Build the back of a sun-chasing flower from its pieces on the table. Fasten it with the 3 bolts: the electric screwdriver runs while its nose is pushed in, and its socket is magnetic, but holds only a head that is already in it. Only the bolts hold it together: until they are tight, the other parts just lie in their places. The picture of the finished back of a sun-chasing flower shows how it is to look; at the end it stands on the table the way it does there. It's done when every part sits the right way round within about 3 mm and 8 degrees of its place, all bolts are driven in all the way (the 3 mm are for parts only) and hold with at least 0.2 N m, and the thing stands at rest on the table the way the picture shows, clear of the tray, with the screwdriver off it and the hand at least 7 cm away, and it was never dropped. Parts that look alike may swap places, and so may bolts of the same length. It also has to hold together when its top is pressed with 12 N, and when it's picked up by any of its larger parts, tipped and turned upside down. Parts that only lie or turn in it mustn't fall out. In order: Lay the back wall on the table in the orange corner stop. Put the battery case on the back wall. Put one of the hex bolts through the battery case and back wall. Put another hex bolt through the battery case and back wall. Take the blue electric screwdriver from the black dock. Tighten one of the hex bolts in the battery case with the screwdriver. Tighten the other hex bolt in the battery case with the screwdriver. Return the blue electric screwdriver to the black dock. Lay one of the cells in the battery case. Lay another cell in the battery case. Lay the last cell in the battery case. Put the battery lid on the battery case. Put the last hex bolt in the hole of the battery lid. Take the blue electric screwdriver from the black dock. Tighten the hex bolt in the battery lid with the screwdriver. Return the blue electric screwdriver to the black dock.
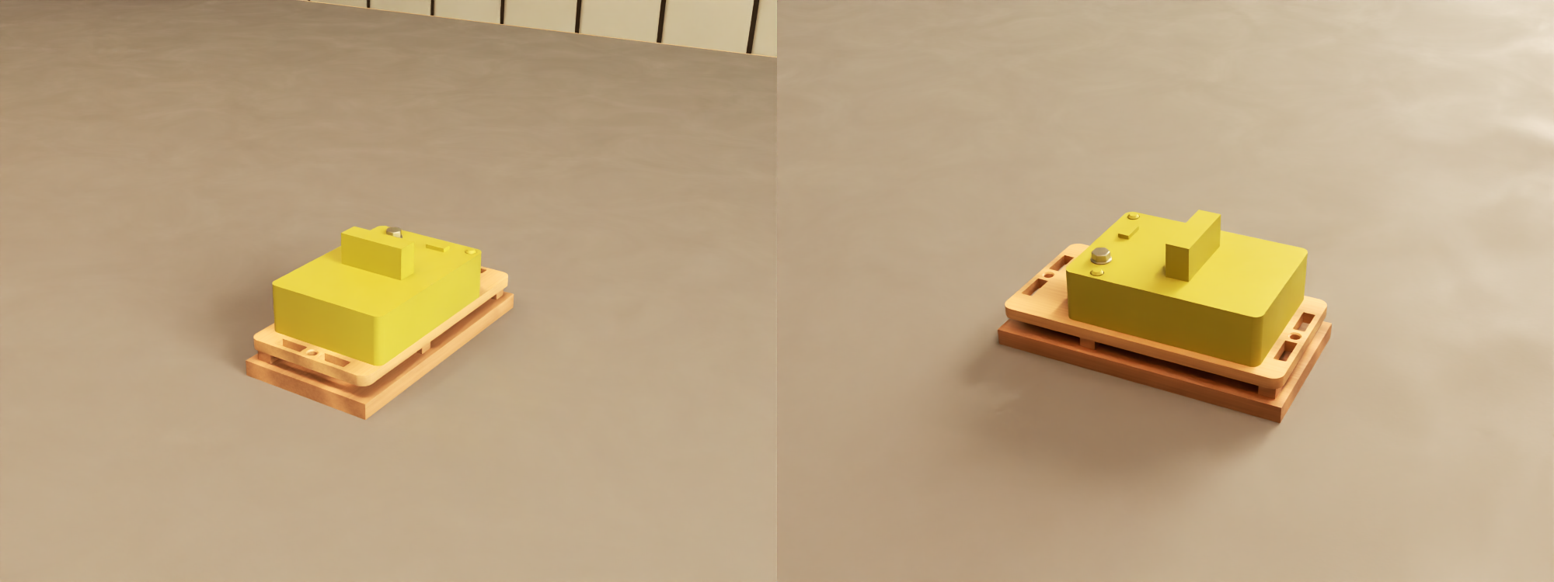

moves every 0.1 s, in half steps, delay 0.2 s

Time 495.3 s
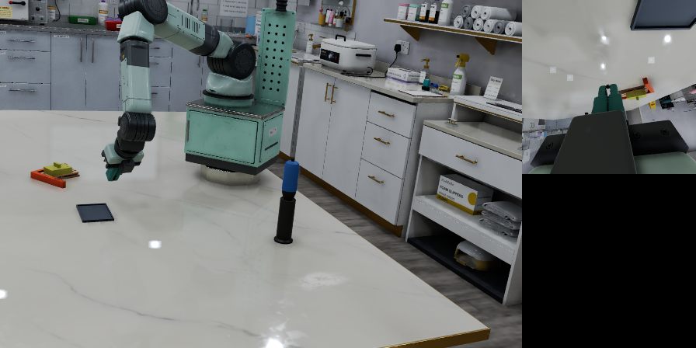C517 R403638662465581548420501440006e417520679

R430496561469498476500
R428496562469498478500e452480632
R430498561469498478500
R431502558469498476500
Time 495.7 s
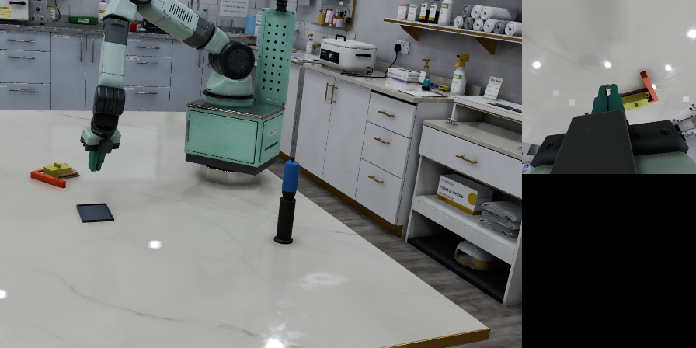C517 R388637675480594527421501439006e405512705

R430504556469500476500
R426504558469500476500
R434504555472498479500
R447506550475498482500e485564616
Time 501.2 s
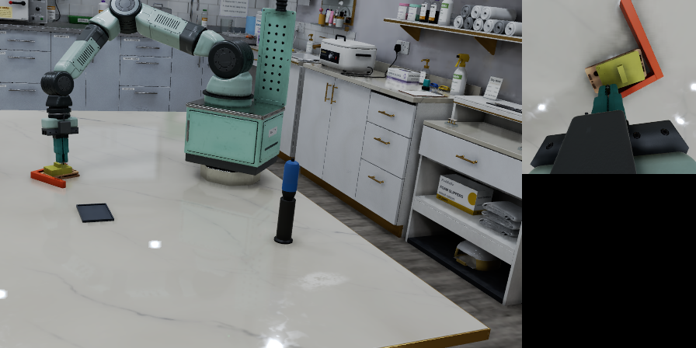C517 R361643697510599488422500437006e394532753

R498506501
R498508501
hold
hold
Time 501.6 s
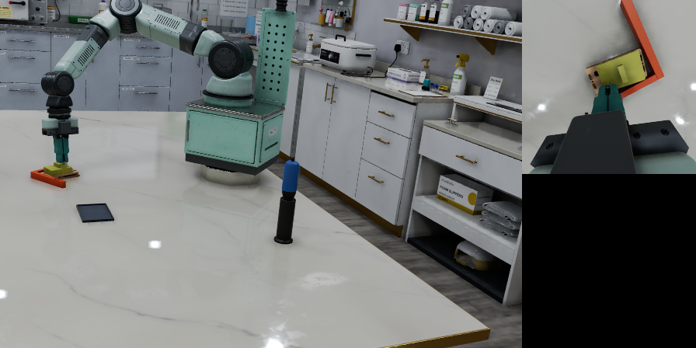C517 R361644698510599488422500437006e394533753

hold
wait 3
R499500498500500500514
R499500498500500500504
R500498500
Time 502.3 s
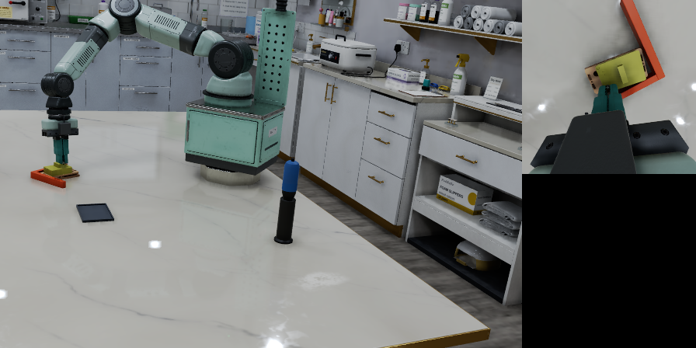C517 R361644698510599488422500437006e394533753

R501492502
R500484500
R500476500
R502474499
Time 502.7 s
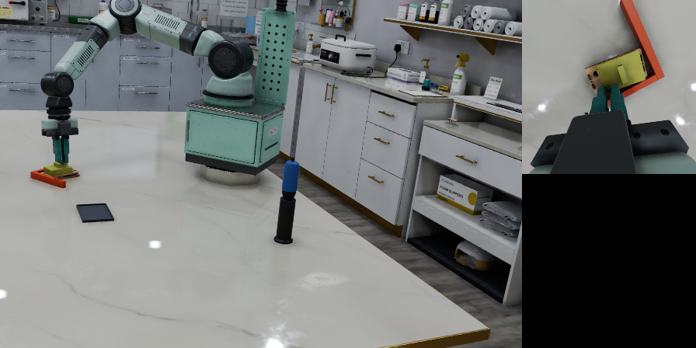C517 R361643698510599488422500437010e394532753

R502476499
R500480500500498500534
R501490502
R501498502500500500500
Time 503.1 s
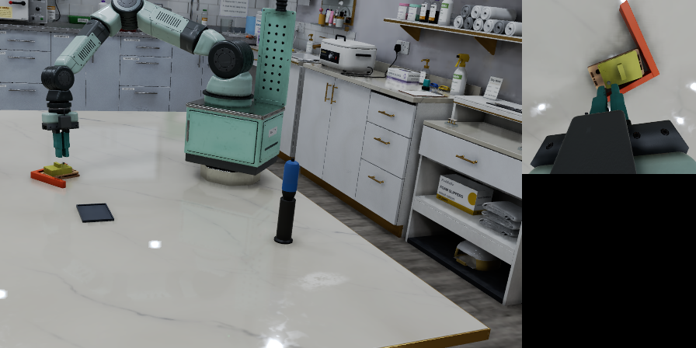C517 R361638697510599488422500437010e396528754

R500500500
hold
hold
hold
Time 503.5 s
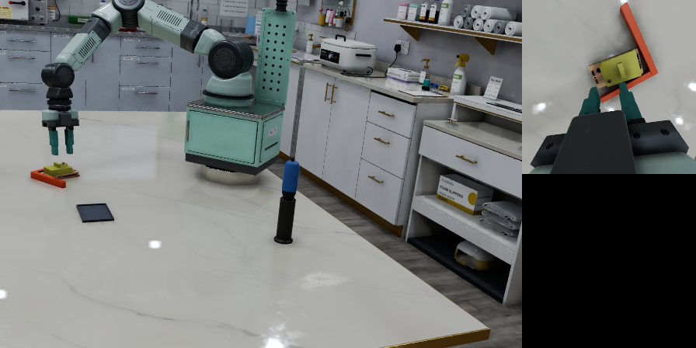C517 R361637698510599488423500437044e396528754

hold
hold
hold
hold
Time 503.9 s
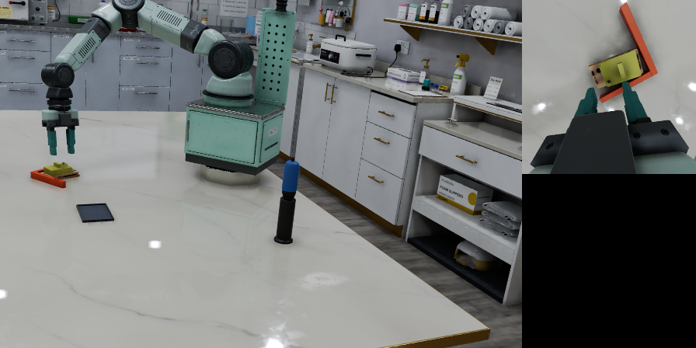C517 R361637698510599488423500437044e396528754

hold
hold
hold
hold
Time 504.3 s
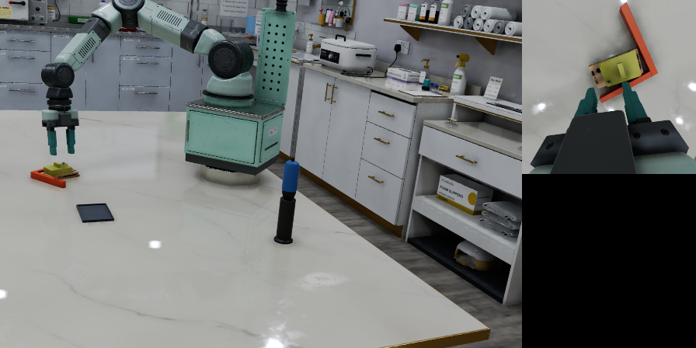C517 R361637698510599488423500437044e396528754

hold
hold
hold
hold
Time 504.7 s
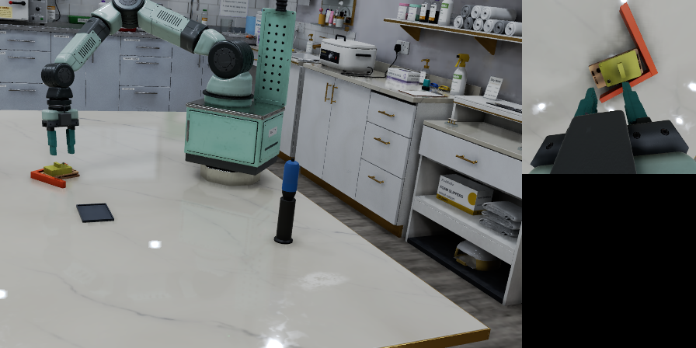C517 R361637698510599488423500437044e396528754

hold
hold
hold
hold
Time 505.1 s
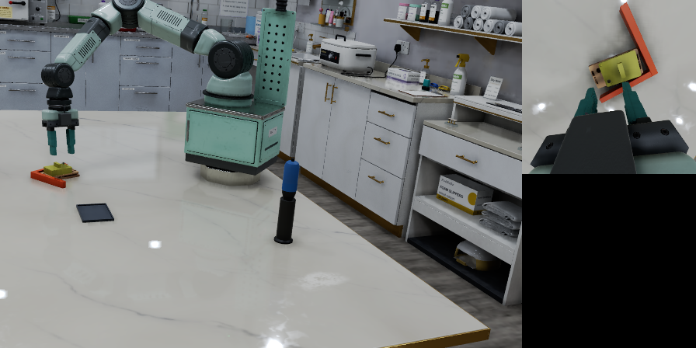C517 R361637698510599488423500437044e396528754

hold
hold
hold
hold
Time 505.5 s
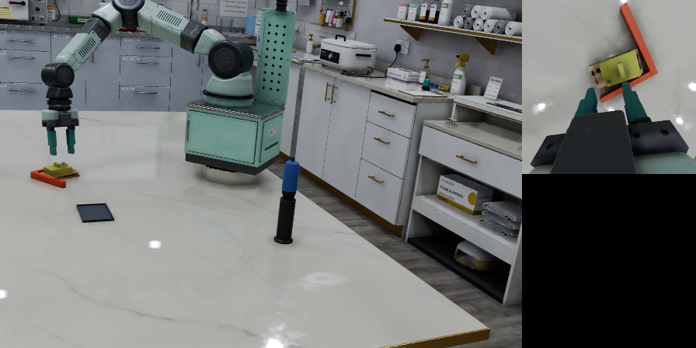C517 R361637698510599488423500437044e396528754

hold
hold
hold
hold
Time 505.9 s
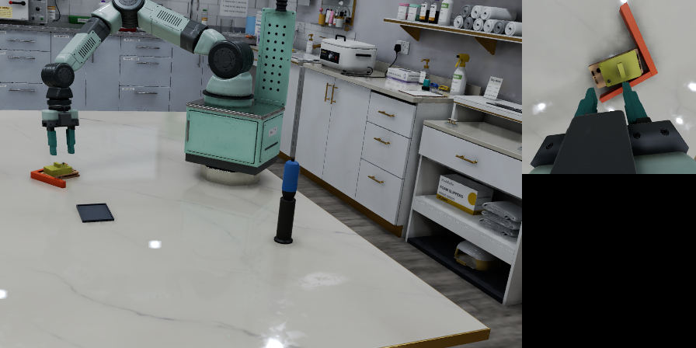C517 R361637698510599488423500437044e396528754

hold
hold
hold
hold
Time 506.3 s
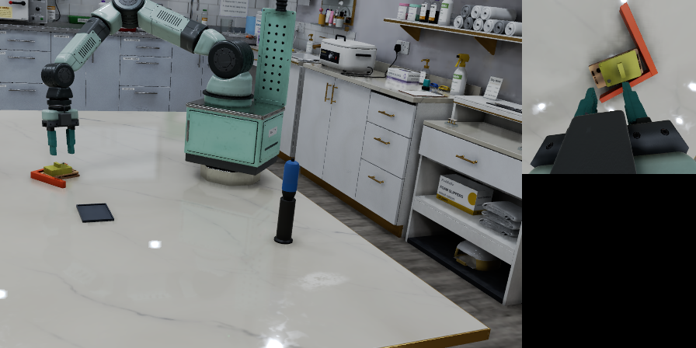C517 R361637698510599488423500437044e396528754

hold
hold
hold
hold
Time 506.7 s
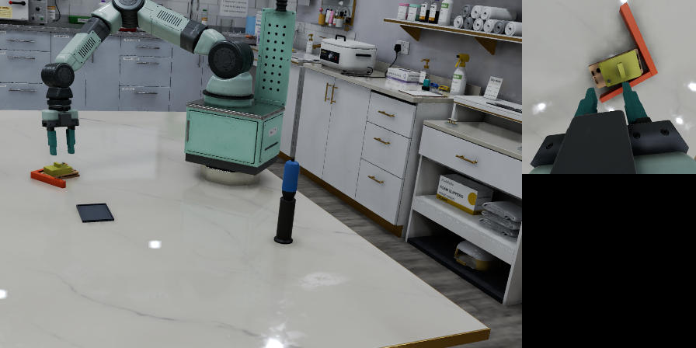C517 R361637698510599488423500437044e396528754

hold
hold
hold
hold
